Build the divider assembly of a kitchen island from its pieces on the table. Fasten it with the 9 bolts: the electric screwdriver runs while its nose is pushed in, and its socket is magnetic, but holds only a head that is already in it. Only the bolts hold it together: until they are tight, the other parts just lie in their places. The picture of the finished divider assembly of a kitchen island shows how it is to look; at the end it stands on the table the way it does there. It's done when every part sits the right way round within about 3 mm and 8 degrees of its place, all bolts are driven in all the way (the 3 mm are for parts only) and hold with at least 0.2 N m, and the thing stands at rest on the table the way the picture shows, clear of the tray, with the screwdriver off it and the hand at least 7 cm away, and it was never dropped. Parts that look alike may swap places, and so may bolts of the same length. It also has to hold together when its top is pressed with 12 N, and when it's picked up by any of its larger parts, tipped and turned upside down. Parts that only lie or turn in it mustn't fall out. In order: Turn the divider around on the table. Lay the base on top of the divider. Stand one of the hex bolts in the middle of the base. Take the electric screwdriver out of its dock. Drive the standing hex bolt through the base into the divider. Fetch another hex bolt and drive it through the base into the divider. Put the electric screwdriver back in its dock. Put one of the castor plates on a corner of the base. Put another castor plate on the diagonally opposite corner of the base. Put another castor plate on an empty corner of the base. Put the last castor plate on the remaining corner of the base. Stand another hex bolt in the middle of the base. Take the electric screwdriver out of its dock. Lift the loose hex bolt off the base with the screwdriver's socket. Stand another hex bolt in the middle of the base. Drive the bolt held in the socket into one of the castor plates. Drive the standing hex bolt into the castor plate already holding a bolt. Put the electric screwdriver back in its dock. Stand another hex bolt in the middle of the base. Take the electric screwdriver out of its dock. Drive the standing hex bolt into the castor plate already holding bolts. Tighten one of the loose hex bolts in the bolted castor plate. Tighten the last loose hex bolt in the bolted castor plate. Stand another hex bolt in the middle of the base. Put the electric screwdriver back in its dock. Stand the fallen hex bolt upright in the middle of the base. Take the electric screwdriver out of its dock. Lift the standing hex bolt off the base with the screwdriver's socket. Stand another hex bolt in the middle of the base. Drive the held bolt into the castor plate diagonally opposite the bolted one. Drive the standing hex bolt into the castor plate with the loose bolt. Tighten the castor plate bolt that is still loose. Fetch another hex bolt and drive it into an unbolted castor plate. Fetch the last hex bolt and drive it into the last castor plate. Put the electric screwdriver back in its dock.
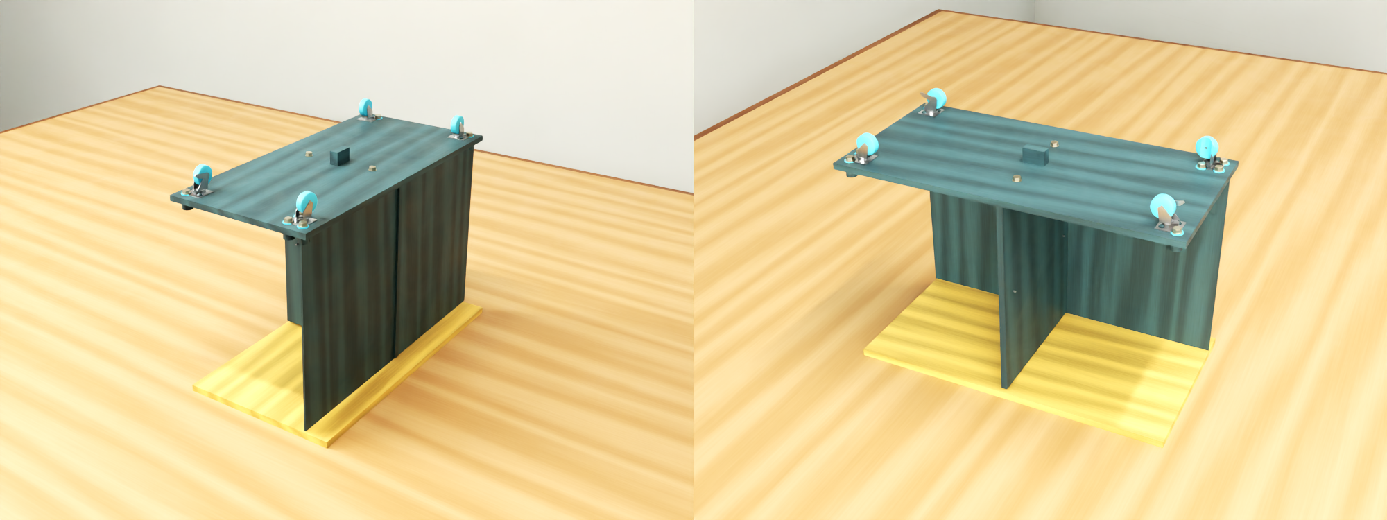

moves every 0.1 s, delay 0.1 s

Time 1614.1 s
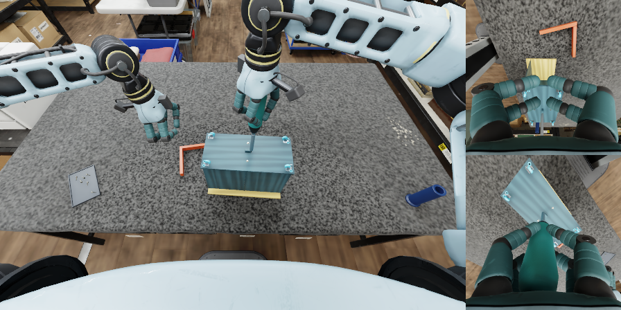C558 R511579329506600499430504429007t522489628i519512629m481504626r481492627e582535301 L456606334522598499507499600008t519512609i519488609m481488610r481512610e389539282 E500558

hold
hold
hold
hold
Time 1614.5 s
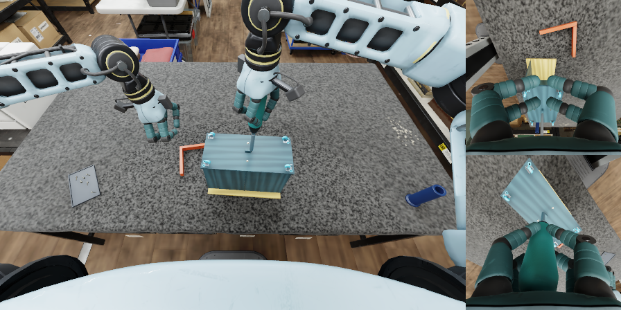C558 R511579329506600499430504429007t522489628i519512629m481504626r481492627e582535301 L456606334522598499507499600008t519512609i519488609m481488610r481512610e389539282 E500558

hold
hold
hold
hold
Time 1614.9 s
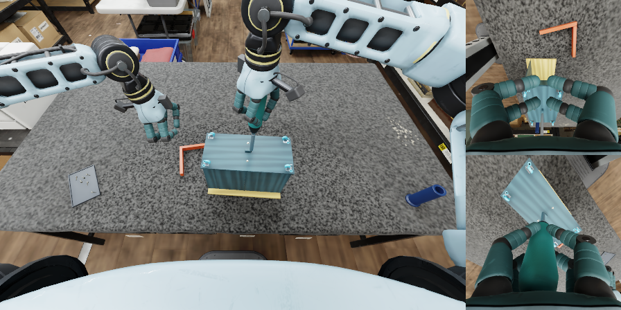C558 R511579329506600499430504429007t522489628i519512629m481504626r481492627e582535301 L456606334522598499507499600008t519512609i519488609m481488610r481512610e389539282 E500558

hold
hold
hold
hold
hold
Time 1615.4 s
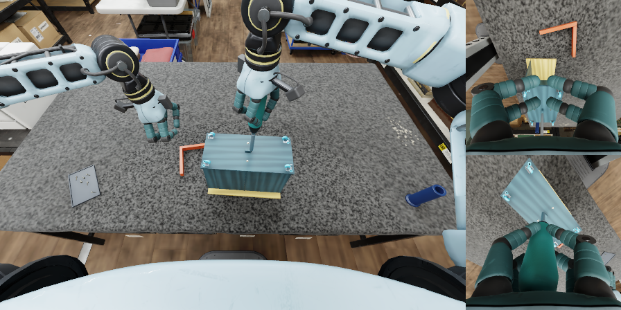C558 R511579329506600499430504429007t522489628i519512629m481504626r481492627e582535301 L456606334522598499507499600008t519512609i519488609m481488610r481512610e389539282 E500558

hold
hold
hold
R501499499
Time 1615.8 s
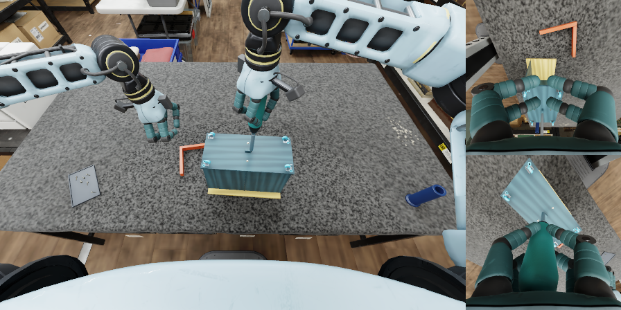C558 R511579329506600499430504429007t522489628i519512629m481504626r481492627e582535301 L456606334522598499507499600008t519512609i519488609m481488610r481512610e389539282 E500558

hold
hold
R501499499
hold
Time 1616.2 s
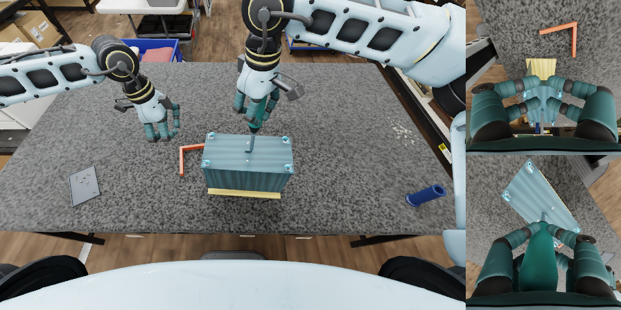C558 R511579329506600499430504429007t522489628i519512629m481504626r481492627e582535301 L456606334522598499507499600008t519512609i519488609m481488610r481512610e389539282 E500558

hold
hold
hold
hold
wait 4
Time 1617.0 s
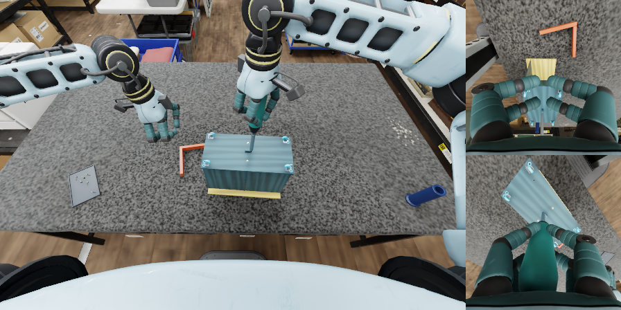C558 R511579329506600499430504429007t522489628i519512629m481504626r481492627e582535301 L456606334522598499507499600008t519512609i519488609m481488610r481512610e389539282 E500558

hold
hold
hold
hold
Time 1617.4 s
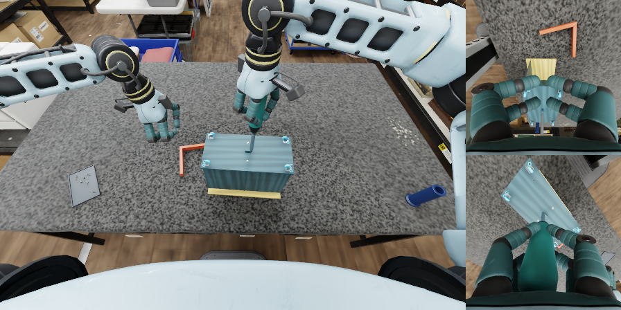C558 R511579329506600499430504429007t522489628i519512629m481504626r481492627e582535301 L456606334522598499507499600008t519512609i519488609m481488610r481512610e389539282 E500558

R501500499
hold
hold
R501501499
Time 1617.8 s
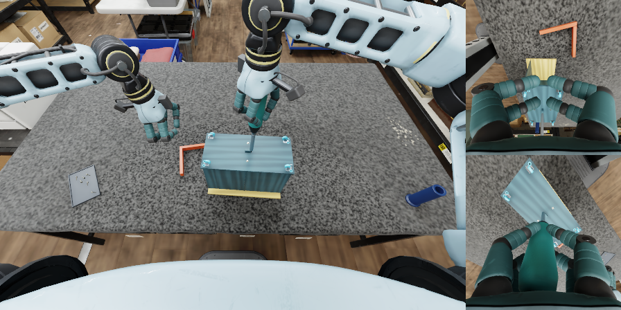C558 R511579329506600499430504429007t522489628i519512629m481504626r481492627e582535301 L456606334522598499507499600008t519512609i519488609m481488610r481512610e389539282 E500558

hold
hold
hold
hold
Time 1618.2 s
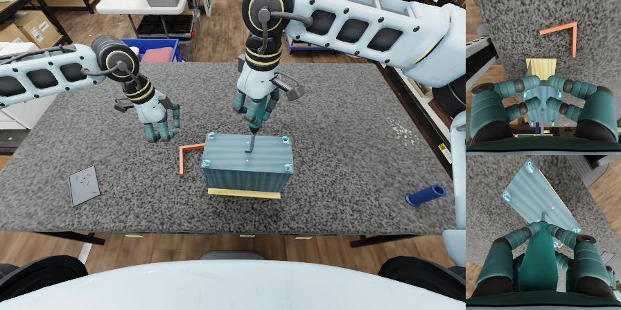C558 R511580329506600499430504429007t522489628i519512629m481504626r481492627e582535301 L456606334522598500507499600008t519512609i519488609m481488610r481512610e389539283 E500558

hold
hold
hold
hold
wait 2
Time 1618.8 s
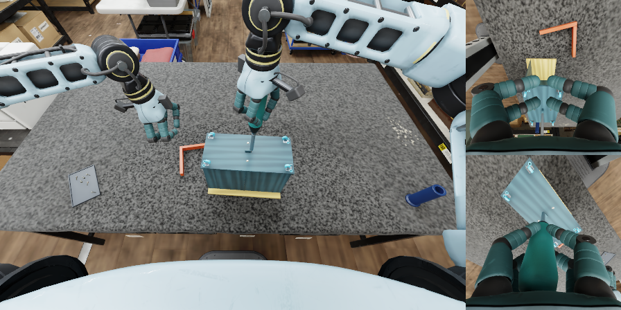C558 R511580329506600499430504429007t522489628i519512629m481504626r481492627e582535301 L456606334522598499507499600008t519512609i519488609m481488610r481512610e389539283 E500558

hold
R501499499
R501498498
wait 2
R500498499
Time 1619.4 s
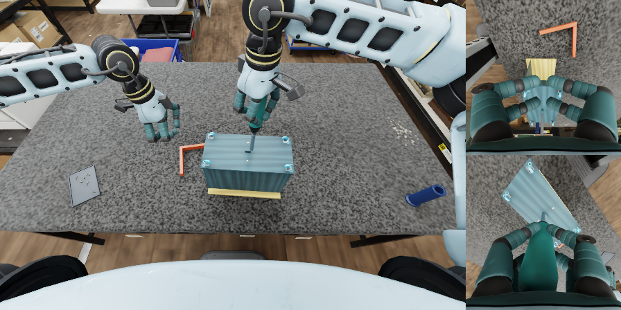C558 R511579329506600499430504429007t522489628i519512629m481504626r481492627e582535301 L456606334522598499507499600008t519512609i519488609m481488610r481512610e389539282 E500558

R501498499
hold
hold
hold
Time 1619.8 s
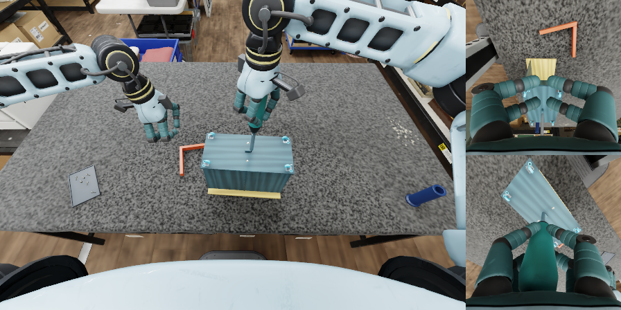C558 R511579329506600499430504429007t522489628i519512629m481504626r481492627e582535301 L456606334522598499507499600008t519512609i519488609m481488610r481512610e389539282 E500558

hold
hold
hold
hold
hold
hold
hold
hold
hold
hold
hold
hold
hold
R501499499
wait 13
R500499498
hold
R500500499
hold
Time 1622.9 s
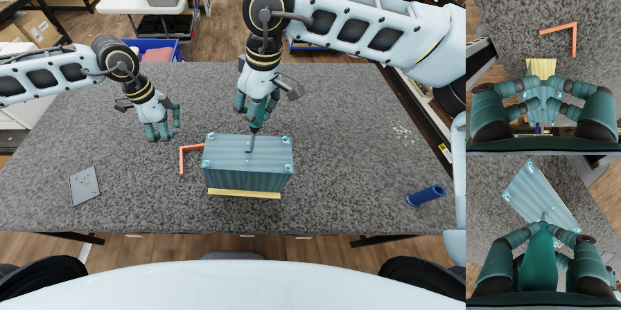C558 R511580329506600499430504429007t522489628i519512629m481504626r481492627e582535301 L456606334522598499507499600008t519512609i519488609m481488610r481512610e389539282 E500558

hold
hold
hold
hold
hold
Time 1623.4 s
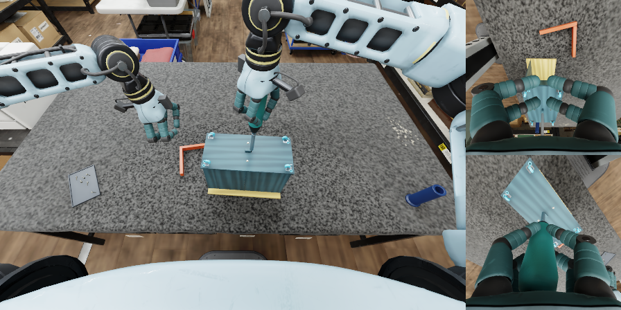C558 R511580330506600499430504429007t522489628i519512629m481504626r481492627e582535301 L456606334522598499507499600008t519512609i519488609m481488610r481512610e389539282 E500558

hold
hold
hold
hold
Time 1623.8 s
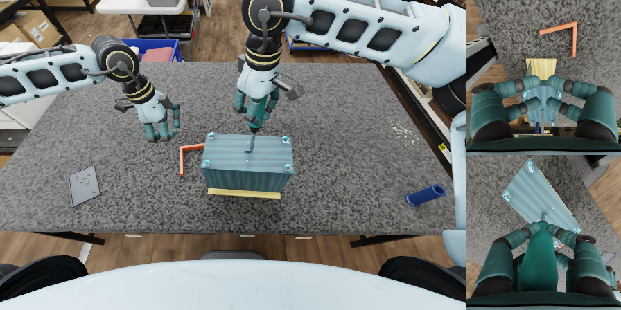C558 R511580330506600499430504429007t522489628i519512629m481504626r481492627e582535301 L456606334522598499507499600008t519512609i519488609m481488610r481512610e389539282 E500558

hold
hold
hold
hold
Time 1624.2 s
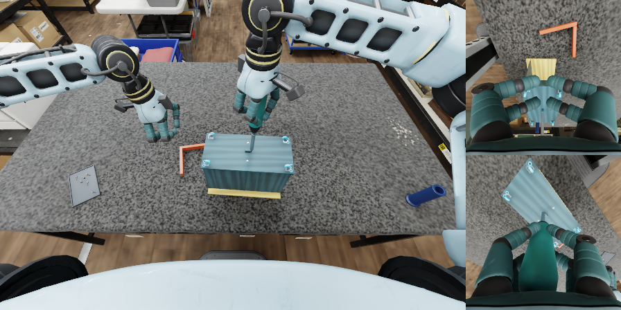C558 R511580330506600499430504429007t522489628i519512629m481504626r481492627e582535301 L456606334522598499507499600008t519512609i519488609m481488610r481512610e389539282 E500558

R501498498
hold
R501497498
hold
R500497499
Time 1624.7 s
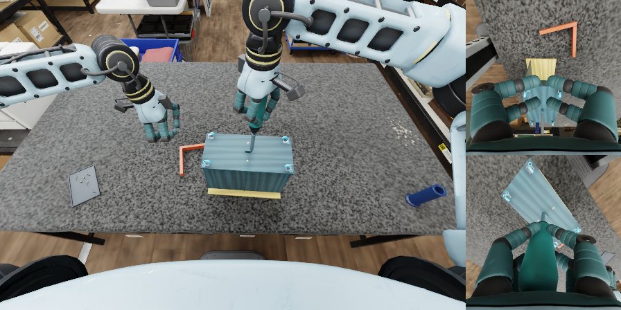C558 R511579329506600499430504429007t522489628i519512629m481504626r481492627e582535301 L456606334522598499507499600008t519512609i519488609m481488610r481512610e389539282 E500558

R500498499
hold
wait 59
R501499498
R501500498
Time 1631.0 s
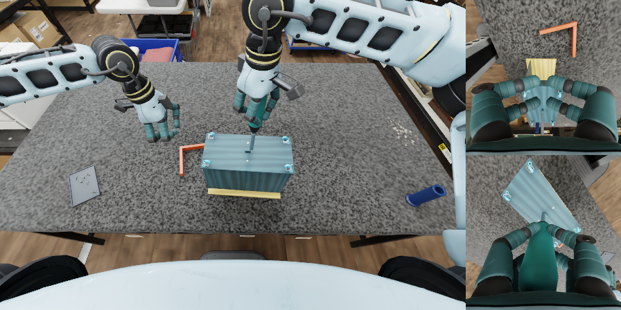C558 R511579329506600499430504429007t522489628i519512629m481504626r481492627e582535301 L456606334522598499507499600008t519512609i519488609m481488610r481512610e389539282 E500558

hold
R501500499
hold
hold
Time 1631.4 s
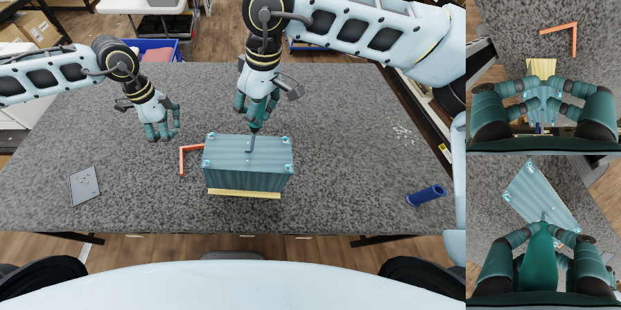C558 R511580329506600499430504429007t522489628i519512629m481504626r481492627e582535301 L456606334522598500507499600008t519512609i519488609m481488610r481512610e389539282 E500558

hold
hold
hold
hold
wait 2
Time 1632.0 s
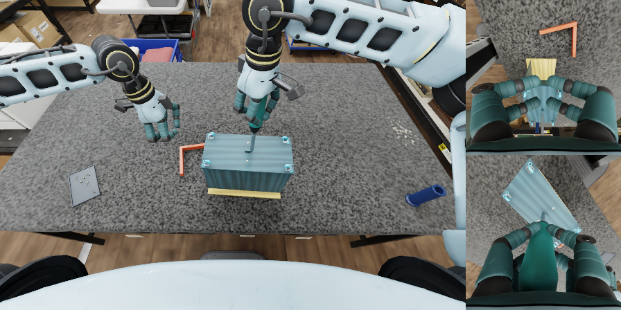C558 R511580330506600499430504429007t522489628i519512629m481504626r481492627e582535301 L456606334522598499507499600008t519512609i519488609m481488610r481512610e389539282 E500558

hold
hold
hold
hold
hold
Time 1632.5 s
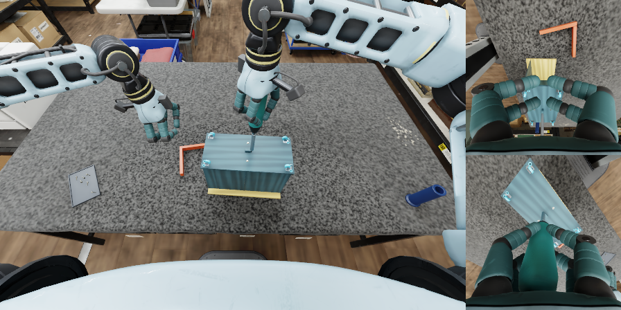C558 R511580330506600499430504429007t522489628i519512629m481504626r481492627e582535301 L456606334522598499507499600008t519512609i519488609m481488610r481512610e389539282 E500558

R500499499
R500498499
R500497499
hold
hold
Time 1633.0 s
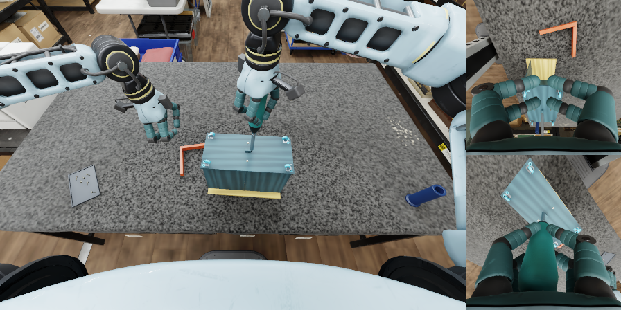C558 R511579330506600499430504429007t522489628i519512629m481504626r481492627e582535301 L456606334522598499507499600008t519512609i519488609m481488610r481512610e389539282 E500558

hold
hold
hold
hold
hold
hold
hold
hold
hold
hold
hold
hold
hold
hold
hold
hold
R501499498
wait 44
R500499499
hold
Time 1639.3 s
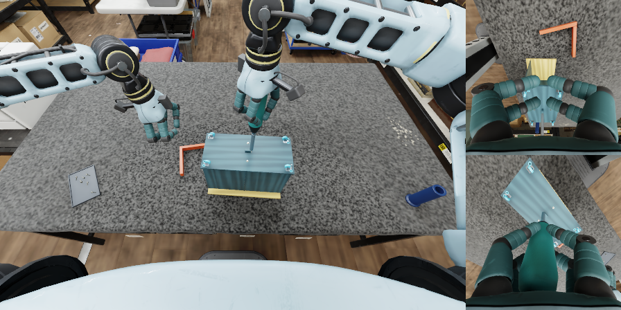C558 R511579329506600499430504429007t522489628i519512629m481504626r481492627e582535301 L456606334522598499507499600008t519512609i519488609m481488610r481512610e389539282 E500558

R501500499
hold
R501501499
hold
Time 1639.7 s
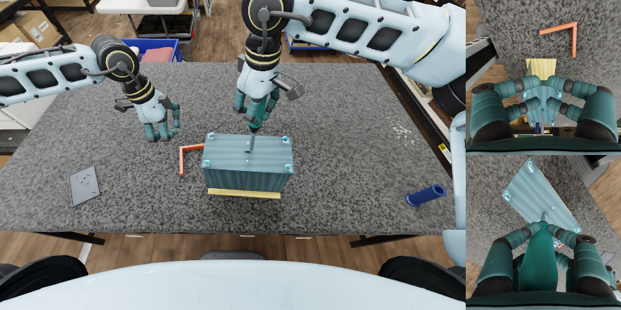C558 R511579330506600499430504429007t522489628i519512629m481504626r481492627e582535301 L456606334522598500507499600008t519512609i519488609m481488610r481512610e389539282 E500558

hold
hold
hold
hold
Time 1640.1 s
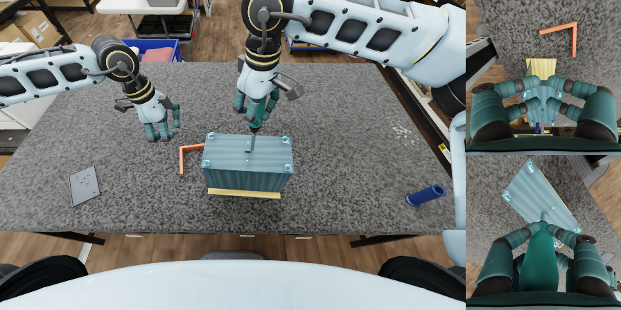C558 R511580330506600499430504429007t522489628i519512629m481504626r481492627e582535301 L456606334522598500507499600008t519512609i519488609m481488610r481512610e389539283 E500558

hold
hold
hold
hold
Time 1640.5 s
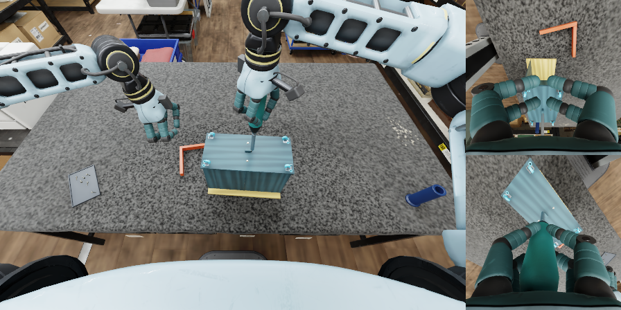C558 R511580330506600499430504429007t522489628i519512629m481504626r481492627e582535301 L456606334522598499507499600008t519512609i519488609m481488610r481512610e389539283 E500558

hold
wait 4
R500500499
R499500499
R498501499
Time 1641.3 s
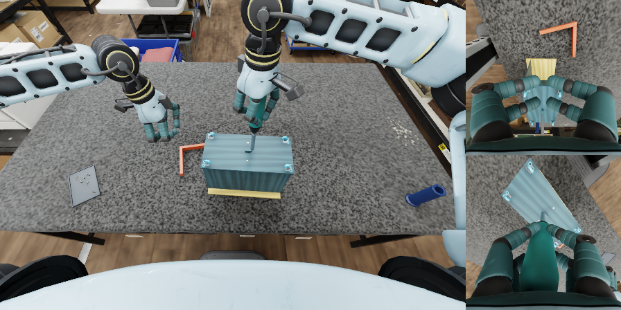C558 R511580330506600499430504429007t522489628i519512629m481504626r481492627e582535301 L456606334522598499507499600008t519512609i519488609m481488610r481512610e389539283 E500558

hold
hold
R500502499
R500503500
